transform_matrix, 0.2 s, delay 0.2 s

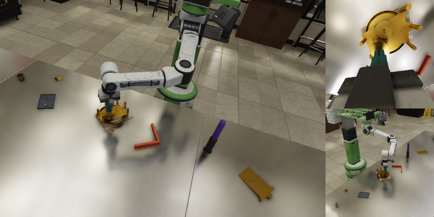R 831 -256 97, 0 -3 -100, -67 74 -2, 4. Base. Camera 1513 88 846, -73 -8 -68, -26 95 17
matrix: -0.739 -0.674 0.002 0.831 -0.674 0.738 -0.029 -0.256 0.018 -0.022 -1.000 0.097; gripper: 0.004
base: 0.000 0.000 0.000

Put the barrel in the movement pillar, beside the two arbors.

matrix: -0.739 -0.673 0.008 0.830 -0.673 0.739 -0.034 -0.254 0.017 -0.030 -0.999 0.096; gripper: 0.000
